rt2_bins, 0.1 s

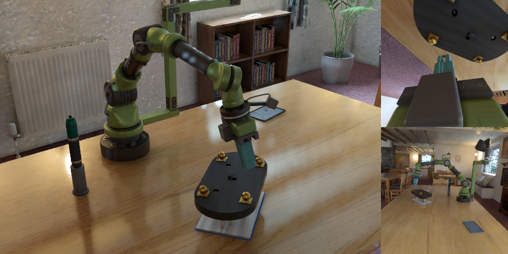R 567 47 186, 15 19 -97, -95 30 -9, 6. Camera 1268 -612 718, -74 52 -42, 58 81 -2

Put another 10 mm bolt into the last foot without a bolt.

0 134 128 120 114 132 134 255
